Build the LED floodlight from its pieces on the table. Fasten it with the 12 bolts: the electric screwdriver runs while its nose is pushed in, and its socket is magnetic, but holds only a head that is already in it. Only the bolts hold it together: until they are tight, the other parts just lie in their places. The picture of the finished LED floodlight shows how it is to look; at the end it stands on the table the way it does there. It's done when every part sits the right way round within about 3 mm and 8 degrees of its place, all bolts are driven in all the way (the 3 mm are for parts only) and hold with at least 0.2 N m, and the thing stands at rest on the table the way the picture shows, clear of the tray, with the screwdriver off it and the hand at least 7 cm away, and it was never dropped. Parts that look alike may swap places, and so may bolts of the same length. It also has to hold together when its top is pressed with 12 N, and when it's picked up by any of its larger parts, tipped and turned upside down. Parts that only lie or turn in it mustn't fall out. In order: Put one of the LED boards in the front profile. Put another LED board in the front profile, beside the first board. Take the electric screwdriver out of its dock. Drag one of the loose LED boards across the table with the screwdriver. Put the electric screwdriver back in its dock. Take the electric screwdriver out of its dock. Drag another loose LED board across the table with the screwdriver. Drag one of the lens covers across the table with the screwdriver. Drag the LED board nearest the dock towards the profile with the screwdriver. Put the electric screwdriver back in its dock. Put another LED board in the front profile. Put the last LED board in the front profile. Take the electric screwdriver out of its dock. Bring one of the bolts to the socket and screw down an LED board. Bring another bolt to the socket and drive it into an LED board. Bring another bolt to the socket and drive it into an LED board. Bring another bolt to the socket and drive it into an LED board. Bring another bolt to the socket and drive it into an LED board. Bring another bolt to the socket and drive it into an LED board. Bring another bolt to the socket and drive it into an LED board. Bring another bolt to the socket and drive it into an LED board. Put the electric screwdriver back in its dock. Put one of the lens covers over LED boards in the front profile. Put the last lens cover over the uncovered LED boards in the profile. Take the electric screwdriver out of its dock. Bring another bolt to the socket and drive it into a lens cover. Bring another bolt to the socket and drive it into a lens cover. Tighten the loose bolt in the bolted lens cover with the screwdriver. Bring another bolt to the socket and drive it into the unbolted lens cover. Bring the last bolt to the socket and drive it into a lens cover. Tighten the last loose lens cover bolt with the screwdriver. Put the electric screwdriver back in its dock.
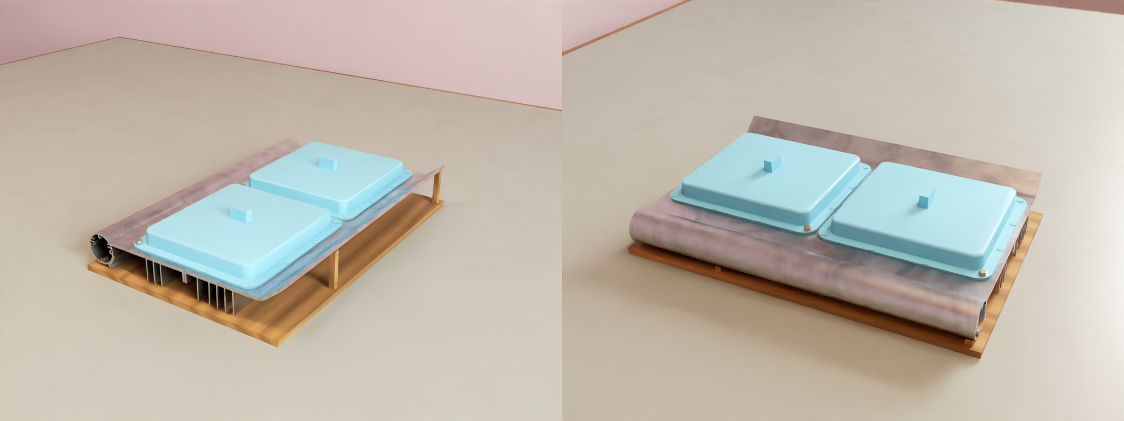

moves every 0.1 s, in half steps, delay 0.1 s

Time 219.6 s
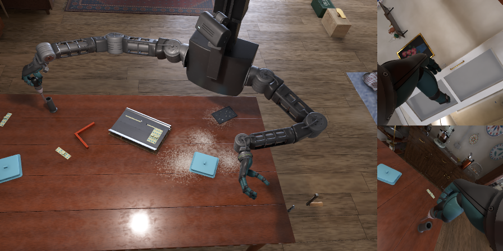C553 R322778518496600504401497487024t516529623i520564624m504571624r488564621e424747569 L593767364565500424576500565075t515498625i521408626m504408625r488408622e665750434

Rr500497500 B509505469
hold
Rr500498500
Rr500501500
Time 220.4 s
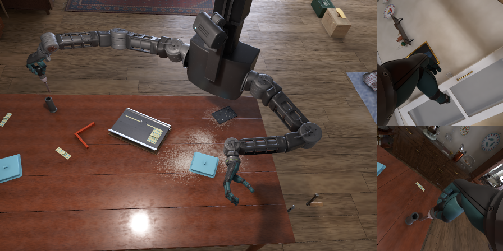C553 R321778532497600504400497493024t514529623i520564624m504572624r488566622e426747574 L581767359560500420580500560075t515498625i521408626m504408625r488408622e659750427

hold
Rr500498499
hold
Rr501497499
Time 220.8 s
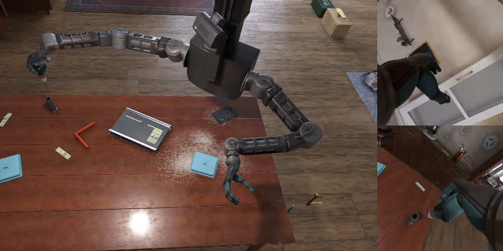C553 R321778532497600504400497493024t515529623i520564624m504571624r487565622e426747574 L581767359560500420580500560075t515498625i521408626m504408625r488408622e659750427

Rr501495499
hold
Rr500496499
Rr500498499
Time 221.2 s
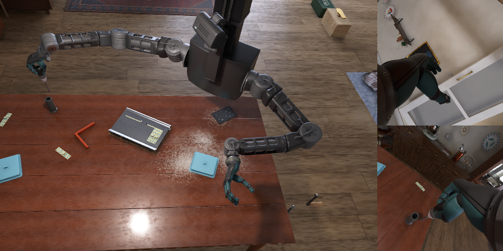C553 R321778532497600504400497493024t515529623i520564624m504571624r488565622e426747574 L581767359560500420580500560075t515498625i521408626m504408625r488408622e659750427

hold
Rt503533486
Rr501496499
hold
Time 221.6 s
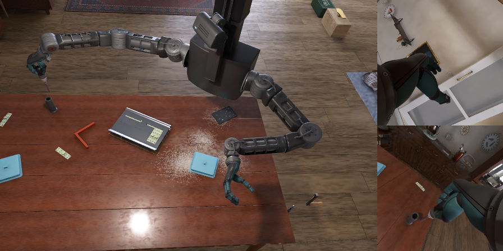C553 R321778532497600504400497493024t515529623i520564624m504571624r487565621e426747574 L581767359560500420580500560075t515498625i521408626m504408625r488408622e659750427

hold
Rr500497500
Rt502533485r500498500
Rr500499500
